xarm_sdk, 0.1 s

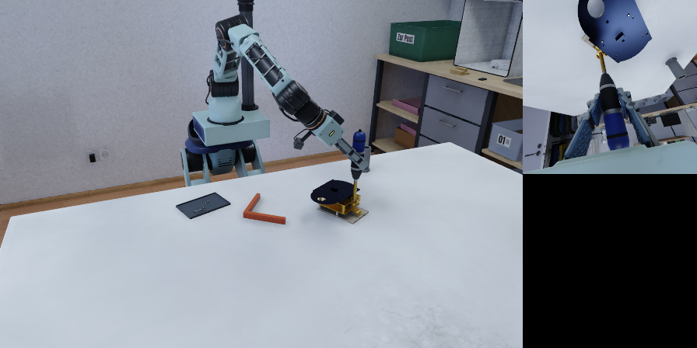R 659 208 188, 7 71 -70, -100 8 -1, 34. Base. Camera 1581 -430 663, -85 32 -43, 35 93 -1
arm.set_servo_cartesian([659.1, 208.2, 188.3, -179.0, 45.3, -94.0])
arm.set_gripper_position(211)
base.move(0.0, 0.0, 0.0)

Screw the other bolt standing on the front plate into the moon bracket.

arm.set_servo_cartesian([659.1, 208.2, 183.3, -179.0, 45.3, -94.0])
arm.set_gripper_position(126)
base.move(0.0, 0.1, 0.0)
